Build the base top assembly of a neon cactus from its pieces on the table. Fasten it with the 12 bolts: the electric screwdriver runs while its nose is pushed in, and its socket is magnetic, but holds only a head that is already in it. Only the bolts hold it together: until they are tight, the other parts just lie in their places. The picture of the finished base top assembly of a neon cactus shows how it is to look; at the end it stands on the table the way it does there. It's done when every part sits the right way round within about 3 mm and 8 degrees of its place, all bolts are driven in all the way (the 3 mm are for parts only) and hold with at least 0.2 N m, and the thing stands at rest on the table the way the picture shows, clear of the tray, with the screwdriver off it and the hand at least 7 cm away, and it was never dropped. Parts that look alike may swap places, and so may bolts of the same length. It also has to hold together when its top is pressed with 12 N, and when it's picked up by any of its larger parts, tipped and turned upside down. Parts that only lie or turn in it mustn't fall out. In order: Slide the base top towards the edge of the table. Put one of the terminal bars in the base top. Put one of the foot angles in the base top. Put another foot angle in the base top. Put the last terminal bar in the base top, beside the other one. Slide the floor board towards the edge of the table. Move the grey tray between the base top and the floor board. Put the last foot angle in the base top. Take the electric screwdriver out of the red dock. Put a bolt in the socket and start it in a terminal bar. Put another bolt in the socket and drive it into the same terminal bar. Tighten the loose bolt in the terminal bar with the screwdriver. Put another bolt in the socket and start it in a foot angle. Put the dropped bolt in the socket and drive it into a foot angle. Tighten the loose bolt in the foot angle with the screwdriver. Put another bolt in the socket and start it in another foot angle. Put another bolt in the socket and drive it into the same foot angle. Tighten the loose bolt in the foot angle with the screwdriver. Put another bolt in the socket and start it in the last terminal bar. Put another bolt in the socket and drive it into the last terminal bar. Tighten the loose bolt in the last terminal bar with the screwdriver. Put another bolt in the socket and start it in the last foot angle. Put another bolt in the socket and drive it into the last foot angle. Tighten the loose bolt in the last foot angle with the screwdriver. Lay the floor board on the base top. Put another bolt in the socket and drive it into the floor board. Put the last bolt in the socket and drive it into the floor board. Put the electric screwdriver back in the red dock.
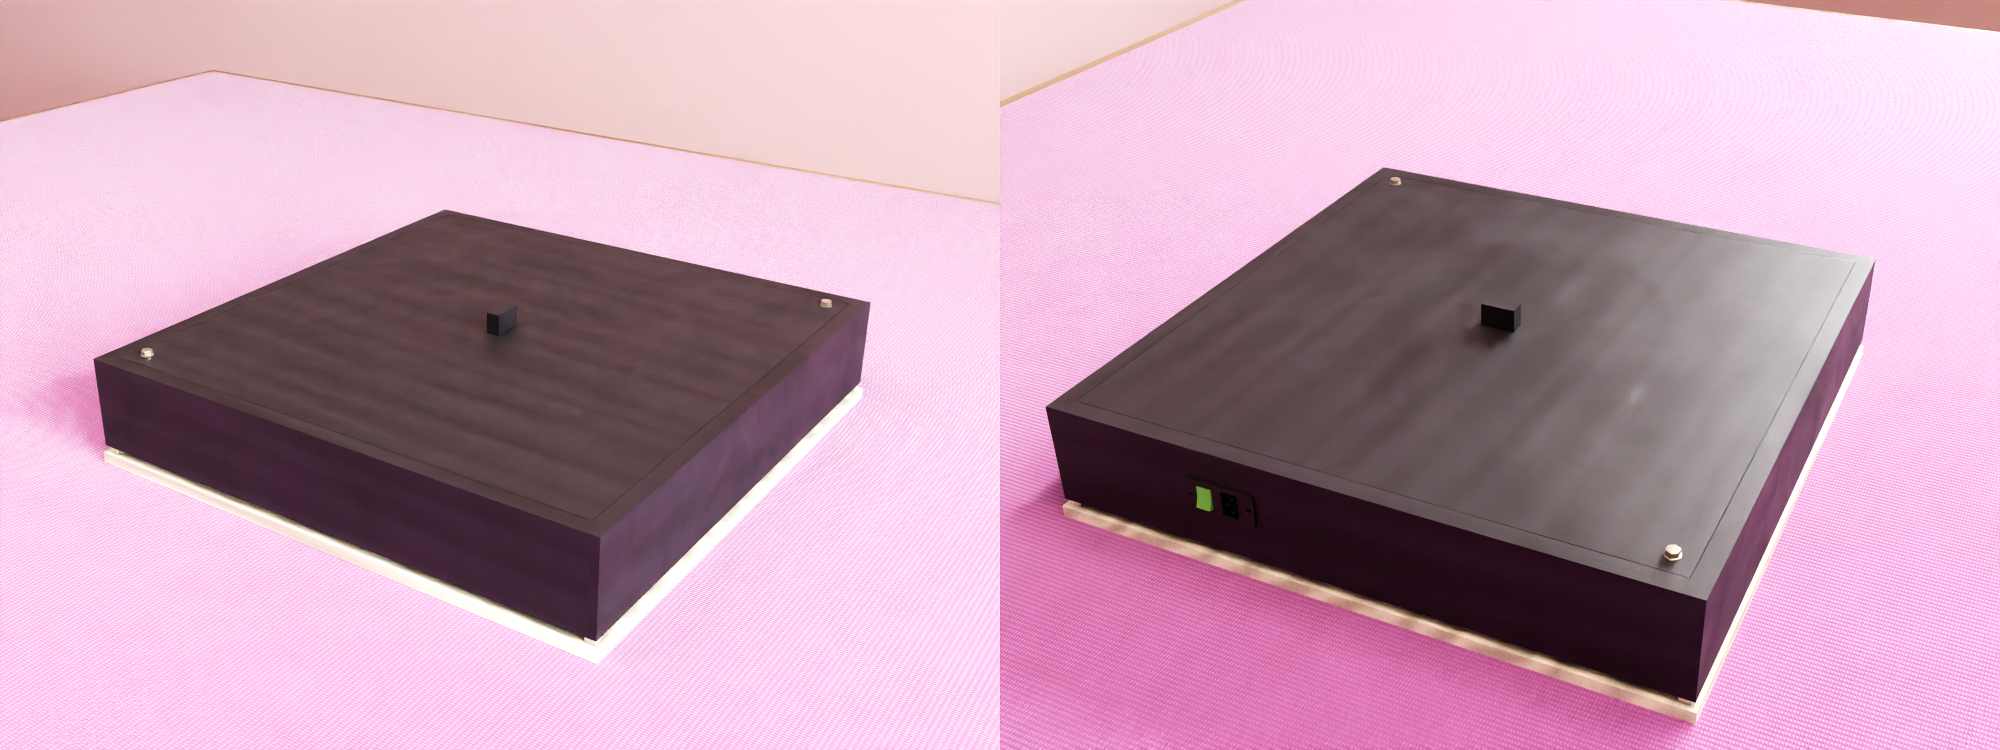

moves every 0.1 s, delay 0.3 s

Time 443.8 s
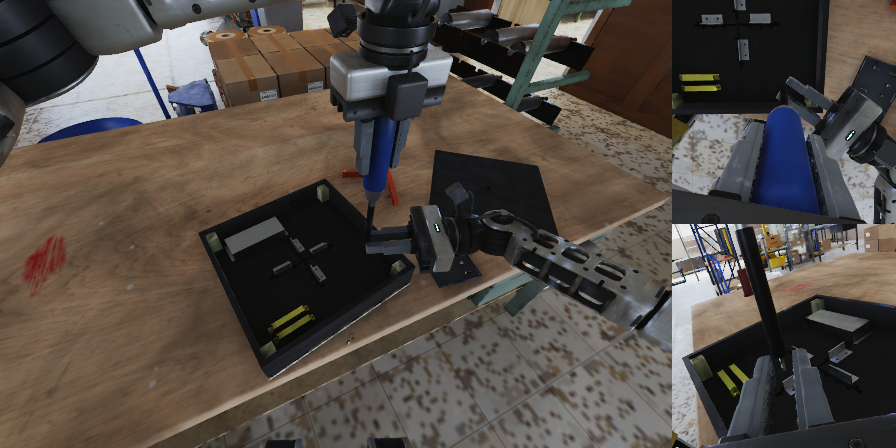C548 R512598328401510500500500600010e604576268 L512559328500600500594500534031e444514308 E499548

R507499500 L497490500
R509500497502499496500 L489487501
R509501493504499491503e512484499 L478486502
R503502488507498484503 L465491505
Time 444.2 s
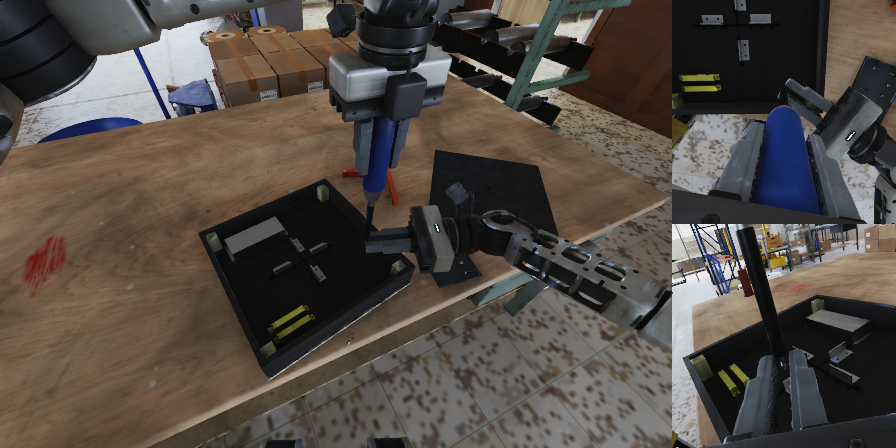C548 R513598328401510500500500600010e604575268 L512557328500600501594500534031e444513308 E499548

R497504483509497477495 L456496507499500500500
R492505480510496473500 L451500507
R492504480510495472500 L451500507
R493504480510494472500 L454501506
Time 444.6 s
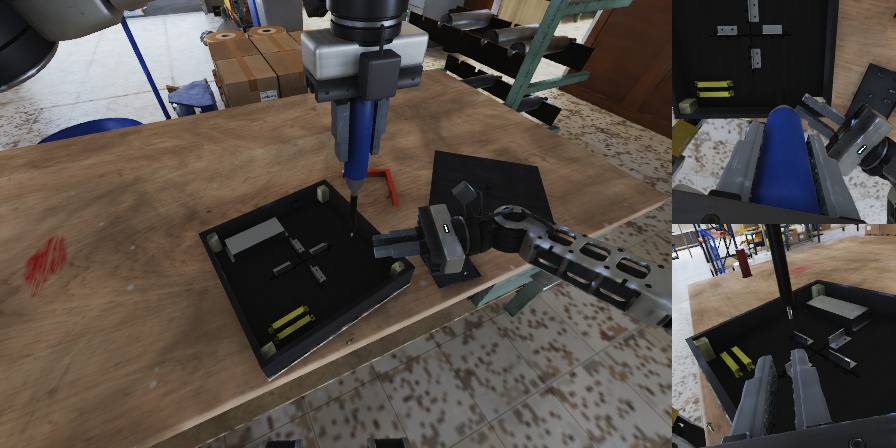C548 R515600324404528499497493600009e610567268 L501554330500600501594500534031e431513307 E499548

R495504480510493472500 L459503506e467502488
R495504479509492472500 L470511504
R495504479507491472500 L482520502
R495503480506491472500 L493528500
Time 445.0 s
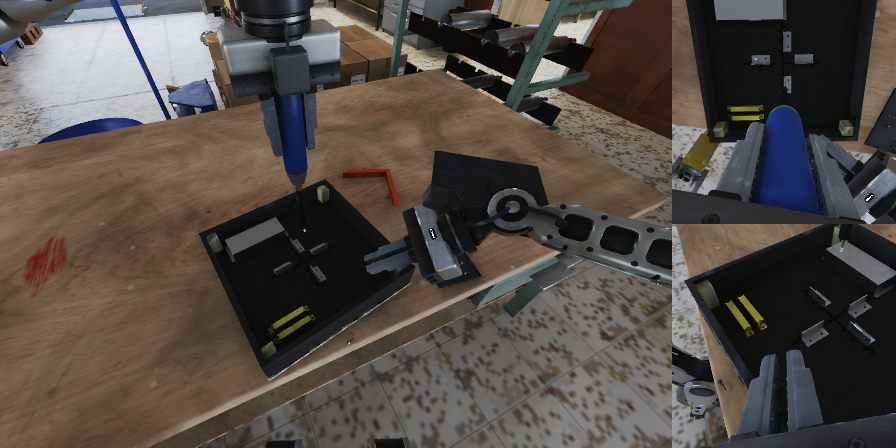C548 R511601316423564499484482597007e611555275 L481555333500600500594500533031e415515303 E499548

R496502480506490471500 L498531500
R496501480505490471500 L501531500
R496501481504490472500 L501529500
R497506484503490476500 L501523500
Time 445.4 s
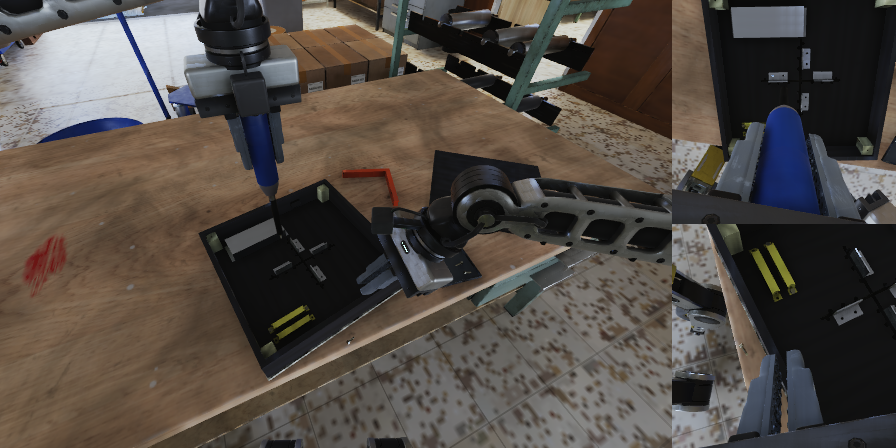C548 R509602307455589499464483592007e601550289 L474564334500600500594500533031e410520302 E499548

R498511487502492480500 L500515500
R499514492501495488500 L500507500
R499514497500498495500
R500509499
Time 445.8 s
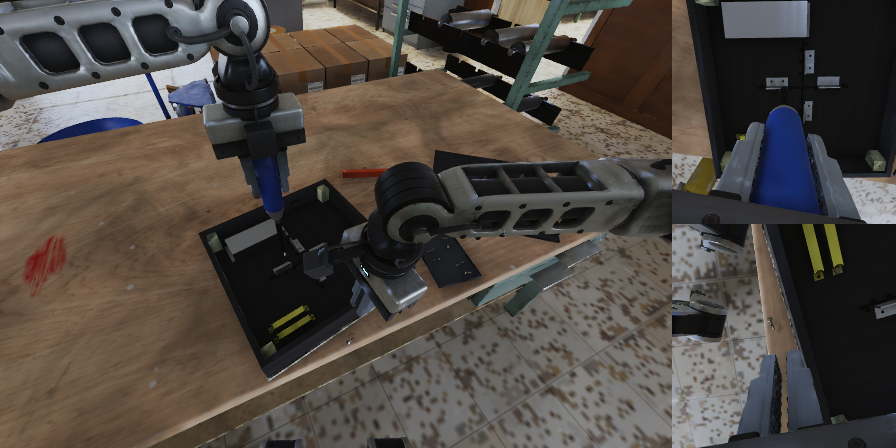C548 R508605299495600500446497584007e582547302 L475576334500600500594500533031e410525302 E499548

R500503499
R500501499500500500500
hold
R500500500
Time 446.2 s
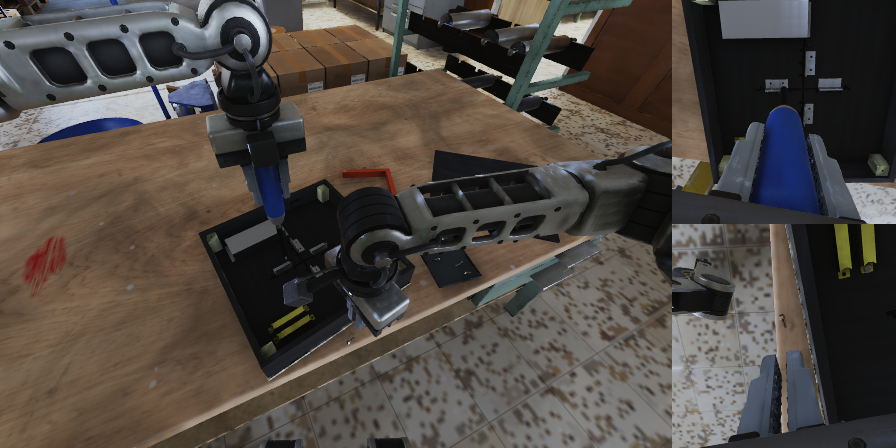C548 R507609298500600500444500583007e579549303 L475577334500600499594500533031e410525302 E499548

hold
hold
hold
hold
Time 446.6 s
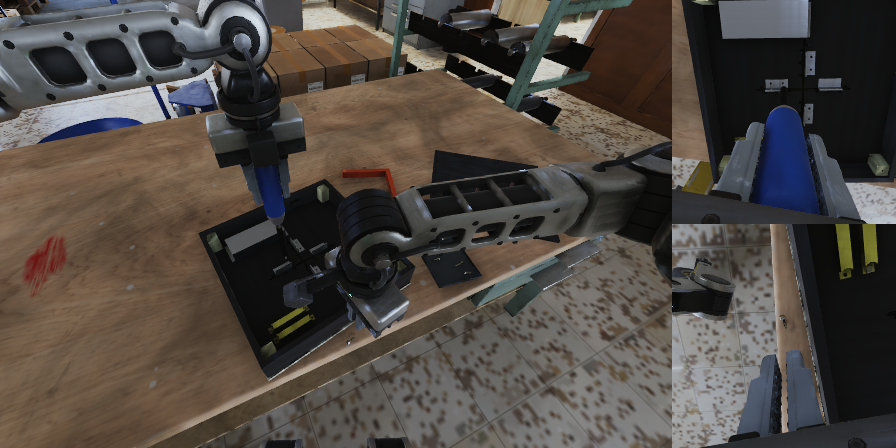C548 R507609298500600500444500583007e579549303 L475577334500600500594500533031e410525302 E499548

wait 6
L499501500
L499504500
L498507500
L499509500
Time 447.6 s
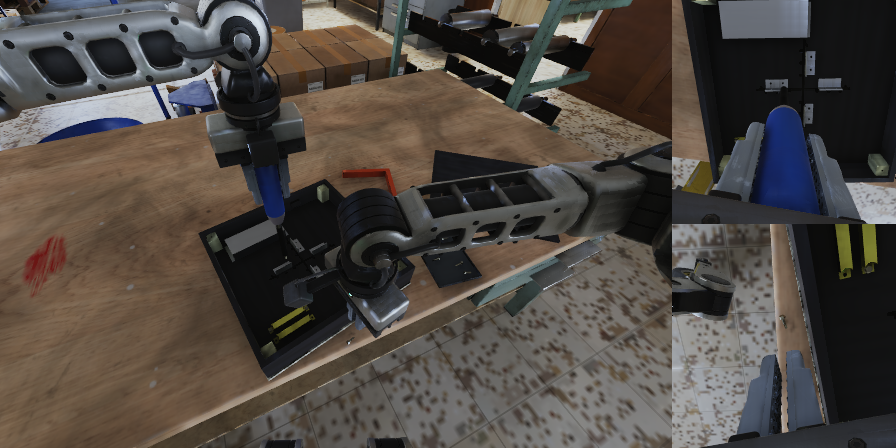C548 R507609298500600500444500583007e579549303 L474577334500600500594500533031e410525302 E499548

L499509499
L499508499
L499506499
L500504500
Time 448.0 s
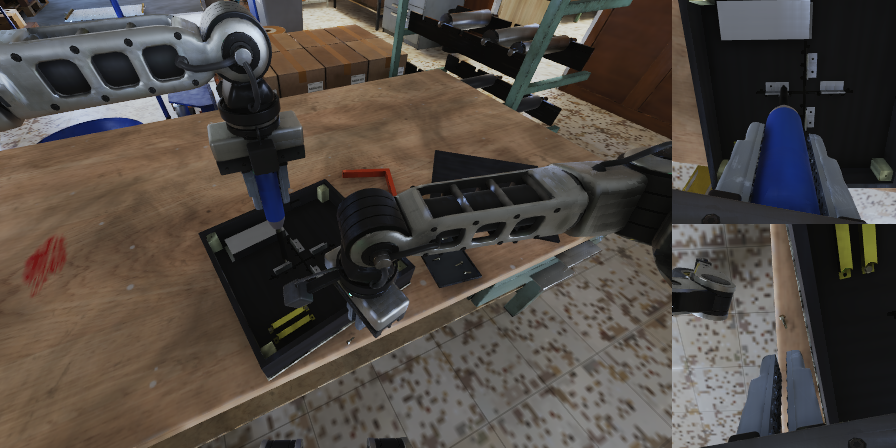C548 R507609298500600500444500583007e579549303 L474581334500600500594500533031e409527302 E499548

L500503500
L500504500
hold
hold
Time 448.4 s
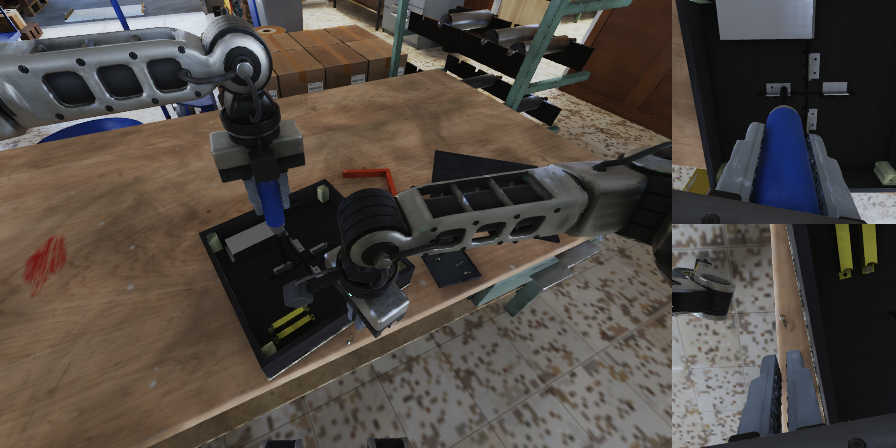C548 R507609298500600500444500583007e579549303 L474582334500600499594500533031e409528303 E499548

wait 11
L500501500
L500499500
L500498501
L501497501
hold
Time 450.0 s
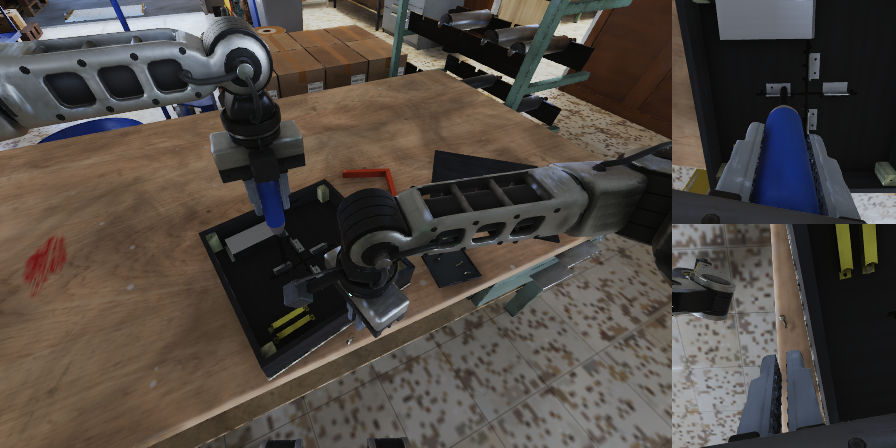C548 R507609298500600500444500583007e579549303 L474582334500600500594500533031e409528302 E499548

hold
L501500500
L500502500
L500503500
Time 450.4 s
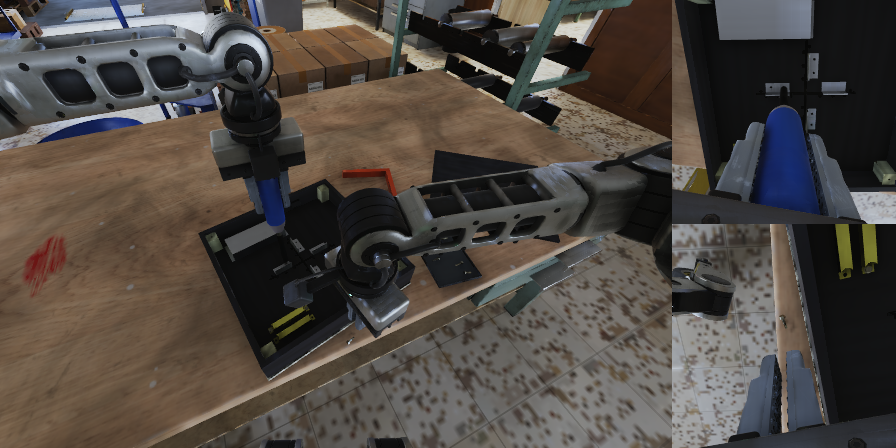C548 R507609298500600500444500583007e579549303 L474582334500600499594500533031e409528302 E499548

L500503500
hold
L500500500
hold
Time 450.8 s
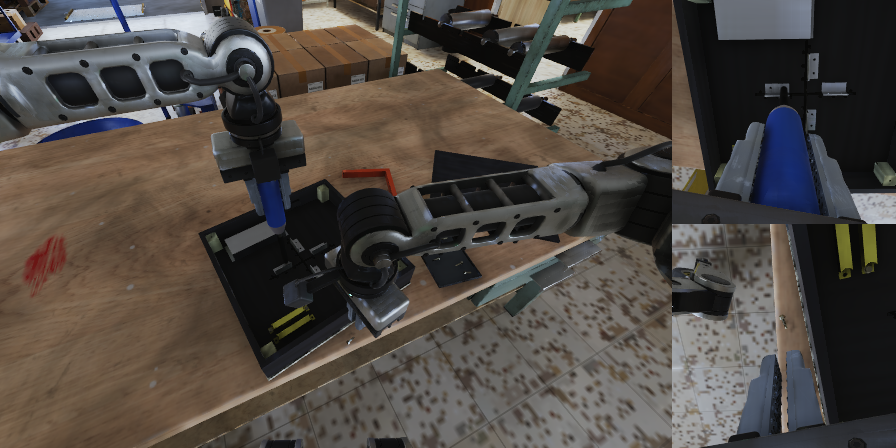C548 R507609298500600500444500583007e579549303 L474583334500600500594500533031e409528302 E499548

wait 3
L500501500
L500504500
L500506500
L500506500
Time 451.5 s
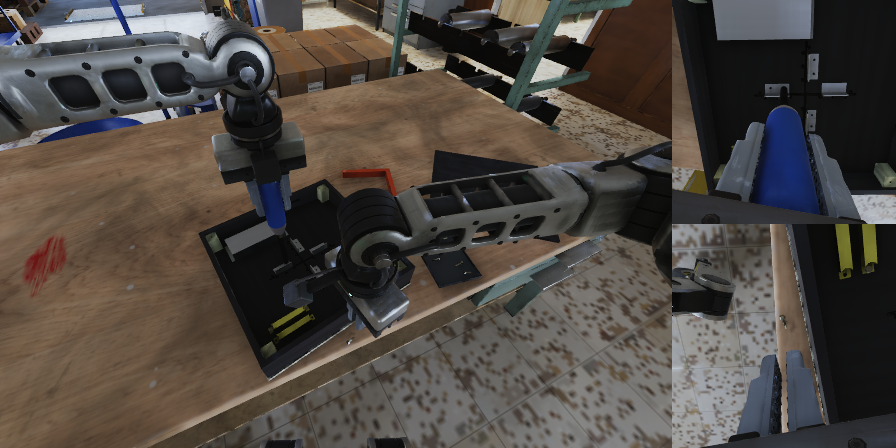C548 R507609298500600500444500583007e579549303 L474583334500600500594500533031e409529303 E499548

L500507500
hold
hold
hold
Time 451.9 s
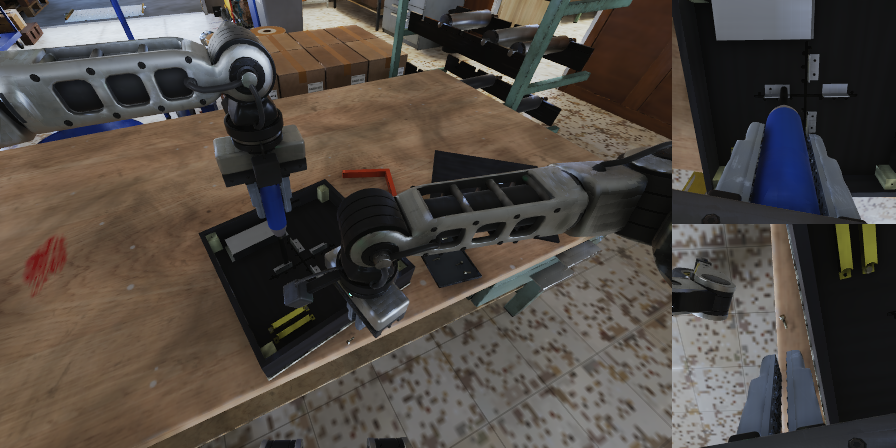C548 R507609298500600500444500583007e579549303 L474585334500600499594500533031e409529303 E499548

hold
L500505500
hold
L500505500
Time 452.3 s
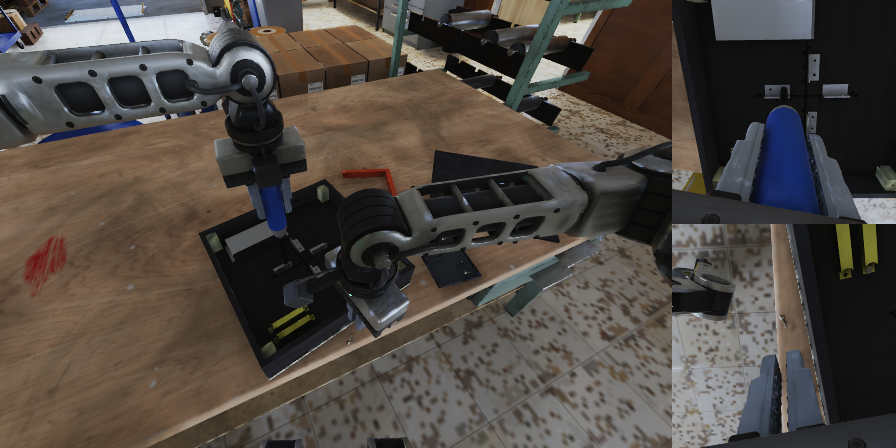C548 R507609298500600500444500583007e579549303 L474585334500600499594500533031e409529303 E499548

L500505500
hold
L500505500
hold
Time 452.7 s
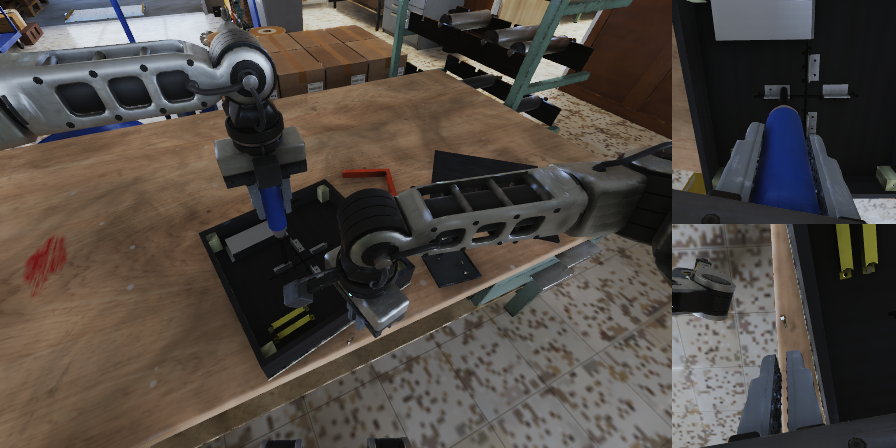C548 R507609298500600500444500583007e579549303 L474585334500600499594500533031e409530303 E499548

L500505500
hold
L500506500
hold
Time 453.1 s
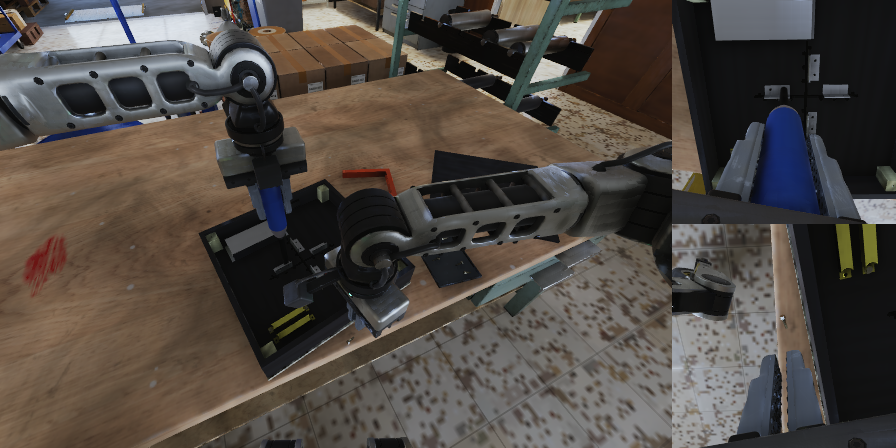C548 R507609298500600500444500583007e579549303 L474585334500600499594500533031e409530303 E499548

hold
hold
L500504500
L500502500
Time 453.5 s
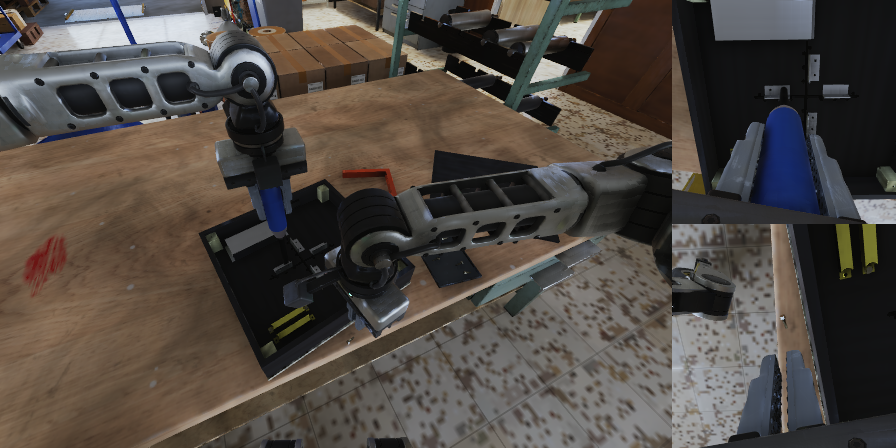C548 R507609298500600500444500583007e579549303 L474586334500600499594500533031e409530303 E499548

L499497500
L499491500
L500483500
L500470500
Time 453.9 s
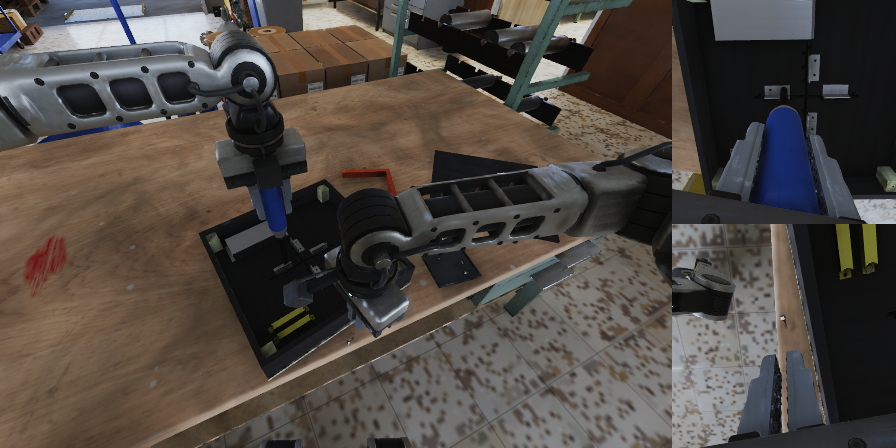C548 R507609298500600500444500583007e579549303 L474585334500600499594500533031e409529303 E499548

L500464500
L499461501
L500463501
L501472500
